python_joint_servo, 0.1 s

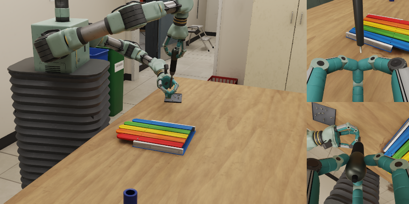R joints 113 6 -98 62 -89 106 -53, 537 49 1081, -11 24 -97, -26 -95 -20, 28, tips 0 -25 144, 18 10 143, -18 10 143. L joints 53 53 -73 104 -67 28 -129, 521 99 864, 33 -88 -35, -78 -46 42, 0, tips 0 8 133, 6 -4 133, -7 -4 132. Torso joints 312. Base. Camera 621 -1565 1421, -10 94 -34, 99 12 2
right.servo_j([1.964, 0.097, -1.708, 1.085, -1.545, 1.850, -0.926])
right.gripper.move(0.028)
right.move_thumb(0.000, -0.025, 0.144)
right.move_index(0.018, 0.010, 0.143)
right.move_middle(-0.018, 0.010, 0.143)
left.servo_j([0.931, 0.933, -1.273, 1.815, -1.166, 0.481, -2.260])
left.gripper.move(0.000)
left.move_thumb(0.000, 0.008, 0.133)
left.move_index(0.006, -0.004, 0.133)
left.move_middle(-0.007, -0.004, 0.132)
torso.move(0.312)
base.move(0.000, 0.000, 0.000)

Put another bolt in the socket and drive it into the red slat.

right.servo_j([1.965, 0.097, -1.708, 1.084, -1.544, 1.851, -0.927])
right.gripper.move(0.013)
right.move_thumb(-0.001, -0.010, 0.138)
right.move_index(0.004, 0.002, 0.135)
right.move_middle(-0.001, -0.002, 0.133)
left.servo_j([0.925, 0.940, -1.265, 1.816, -1.160, 0.488, -2.272])
left.move_thumb(0.000, 0.001, 0.128)
left.move_index(-0.003, 0.001, 0.126)
left.move_middle(0.001, 0.000, 0.126)
